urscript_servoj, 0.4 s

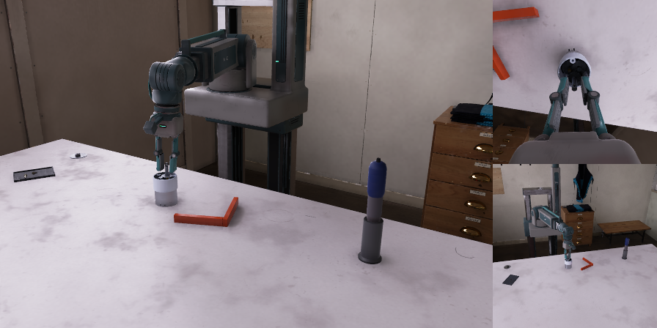R joints -19 89 27 25 -3 -86 -2, 549 156 100, 6 -3 -100, 35 -94 5, 22. Torso joints 605. Base. Camera 1387 972 515, -78 -53 -34, -56 83 0
servoj([-0.3278, 1.5536, 0.027, 0.025, -0.0540, -1.5005, -0.0270])
rq_move(197)
set_torso([0.605])
set_base([0.000, 0.000, 0.0000])

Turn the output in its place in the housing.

servoj([-0.3283, 1.5539, 0.028, 0.026, -0.0551, -1.5045, -0.0267])
rq_move(255)
